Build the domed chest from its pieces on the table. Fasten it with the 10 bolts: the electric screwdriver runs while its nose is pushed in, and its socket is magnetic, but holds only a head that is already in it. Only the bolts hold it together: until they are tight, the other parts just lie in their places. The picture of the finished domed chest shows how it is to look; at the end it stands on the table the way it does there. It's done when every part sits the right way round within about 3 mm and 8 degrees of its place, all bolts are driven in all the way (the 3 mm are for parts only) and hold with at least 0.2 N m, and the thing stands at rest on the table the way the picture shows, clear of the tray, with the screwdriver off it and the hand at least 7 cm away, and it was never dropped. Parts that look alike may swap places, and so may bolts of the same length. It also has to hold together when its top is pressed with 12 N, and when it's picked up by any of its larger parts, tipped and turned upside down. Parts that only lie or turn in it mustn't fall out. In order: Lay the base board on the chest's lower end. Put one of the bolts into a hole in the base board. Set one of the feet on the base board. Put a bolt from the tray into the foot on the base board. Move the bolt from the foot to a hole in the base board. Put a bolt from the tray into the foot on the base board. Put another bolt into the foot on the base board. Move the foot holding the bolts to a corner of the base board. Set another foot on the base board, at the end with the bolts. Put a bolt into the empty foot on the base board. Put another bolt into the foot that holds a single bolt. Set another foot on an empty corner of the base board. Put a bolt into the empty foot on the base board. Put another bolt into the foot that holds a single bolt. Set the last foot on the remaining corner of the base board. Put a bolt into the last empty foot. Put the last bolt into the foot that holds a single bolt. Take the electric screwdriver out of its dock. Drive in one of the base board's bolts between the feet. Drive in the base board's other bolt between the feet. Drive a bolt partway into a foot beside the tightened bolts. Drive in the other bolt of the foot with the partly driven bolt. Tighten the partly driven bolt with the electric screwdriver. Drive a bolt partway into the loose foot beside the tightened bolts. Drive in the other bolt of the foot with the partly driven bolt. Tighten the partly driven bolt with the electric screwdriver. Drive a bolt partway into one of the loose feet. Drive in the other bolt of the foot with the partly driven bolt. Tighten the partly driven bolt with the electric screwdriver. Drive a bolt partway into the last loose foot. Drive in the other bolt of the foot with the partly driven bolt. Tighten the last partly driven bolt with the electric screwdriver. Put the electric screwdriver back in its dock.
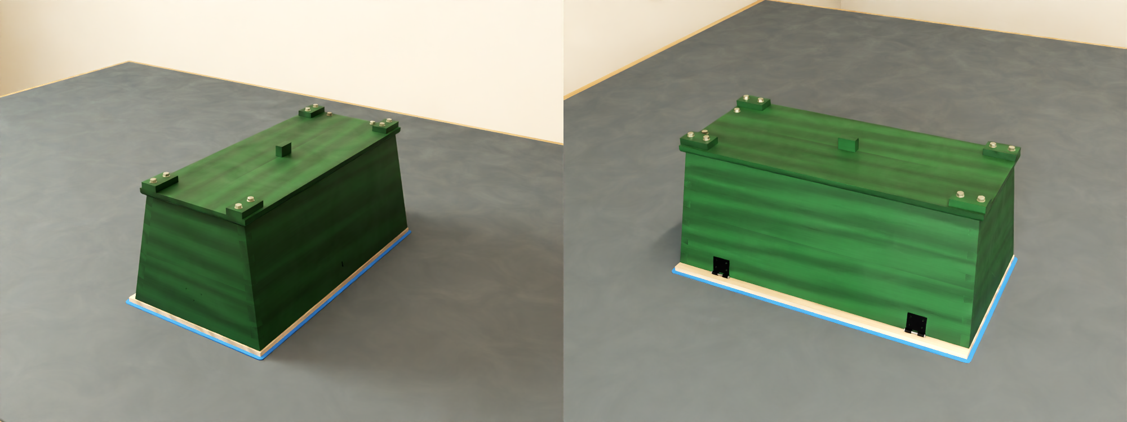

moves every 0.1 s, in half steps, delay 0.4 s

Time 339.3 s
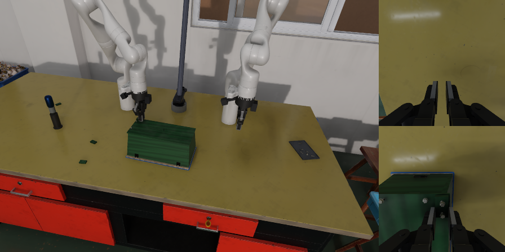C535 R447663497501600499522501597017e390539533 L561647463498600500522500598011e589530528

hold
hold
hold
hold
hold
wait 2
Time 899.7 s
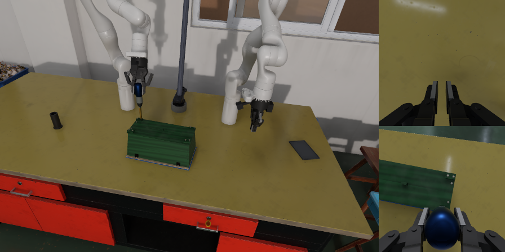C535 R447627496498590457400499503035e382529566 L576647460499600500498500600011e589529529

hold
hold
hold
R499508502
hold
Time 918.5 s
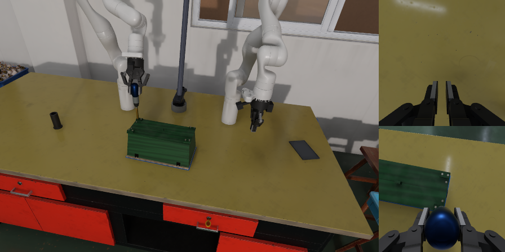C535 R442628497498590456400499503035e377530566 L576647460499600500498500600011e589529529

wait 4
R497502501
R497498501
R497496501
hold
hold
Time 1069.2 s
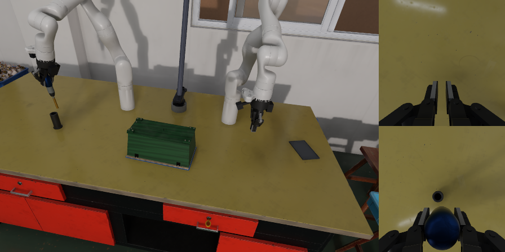C535 R326631521466591522549497587035e375530574 L576647460499600500498500600011e589529529

R501506498500500500500
R501502498
hold
hold
hold
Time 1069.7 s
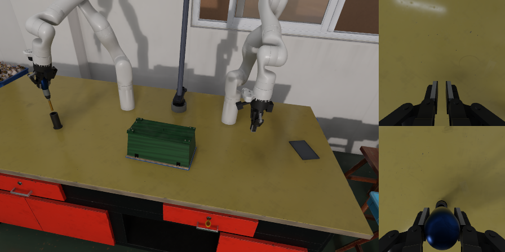C535 R321636523464590524555500584035e371531572 L576647460499600500498500600011e589529529

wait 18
R501506498
R499520497
R501536498502500501500
R501548498
R503554499
R502556501
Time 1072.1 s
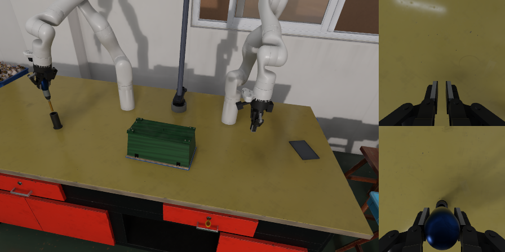C535 R321637522464590524555500584035e371532572 L576647460499600500498500600011e589529529

R501548503
R503536499
R501524498e482510495
R500520500
R499520502
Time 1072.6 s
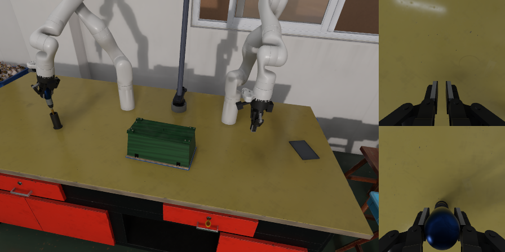C535 R321652522464590525555499584035e364535566 L576647460499600500498500600011e589529529

R500516500
R501516498
R500516500
R500514500
R500512500
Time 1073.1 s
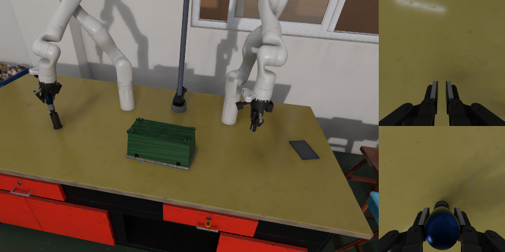C535 R321658522464590524555499584035e361537565 L576647460499600500498500600011e589529529

R501508498
hold
hold
hold
hold
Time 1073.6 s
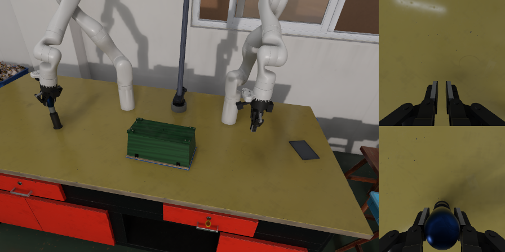C535 R321662522464590525555499584035e359539563 L576647460499600500498500600011e589529529

hold
hold
hold
R498502499500500500519
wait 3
R502500501
R508488497
R512472492
R516458487
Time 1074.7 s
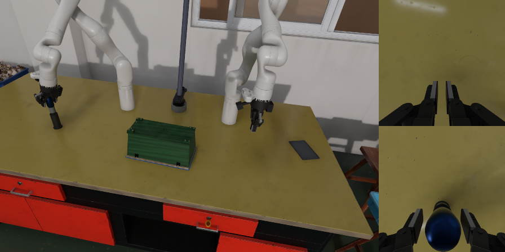C535 R321662522464590525555499584054e358539562 L576647460499600500498500600011e589529529

R517452489
R518448487
R515446489
R512454492
R508464495
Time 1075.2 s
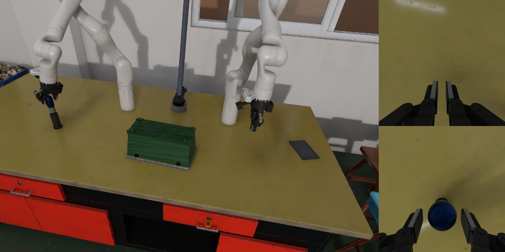C535 R324656520464590524555499584054e361537563 L576647460499600500498500600011e589529529

R505482498
R500492500
hold
hold
hold
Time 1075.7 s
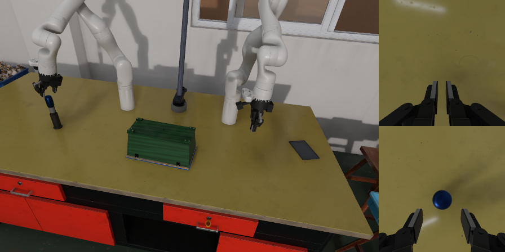C535 R327644518464590524555499584054e368534566 L576647460499600500498500600011e589529529

hold
hold
hold
hold
hold
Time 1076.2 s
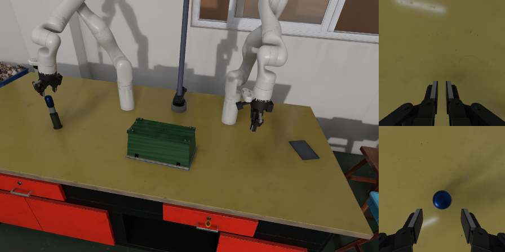C535 R327644518464590524555499584054e368533566 L576647460499600500498500600011e589529529

hold
hold
hold
hold
hold
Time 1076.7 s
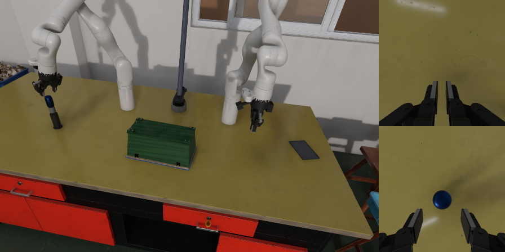C535 R327644518464590525555499584054e368533566 L576647460499600500498500600011e589529529

done
